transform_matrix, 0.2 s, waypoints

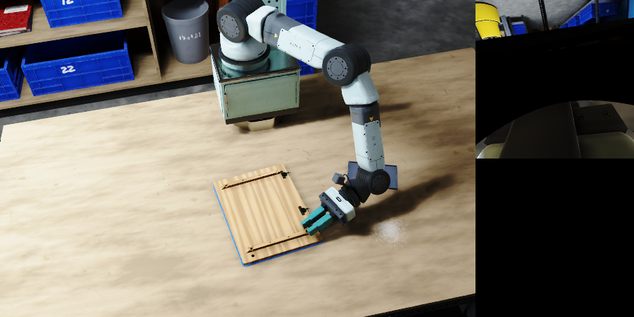R 546 30 38, 33 -90 -27, 94 34 1, 18. Camera 1352 -247 1173, -70 9 -71, 18 98 -6
matrix: -0.086 0.941 0.328 0.546 0.258 0.339 -0.905 0.030 -0.962 0.006 -0.272 0.038; gripper: 0.018

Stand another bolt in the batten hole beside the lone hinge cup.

matrix: -0.087 0.941 0.328 0.546 0.259 0.339 -0.904 0.031 -0.962 0.006 -0.273 0.042
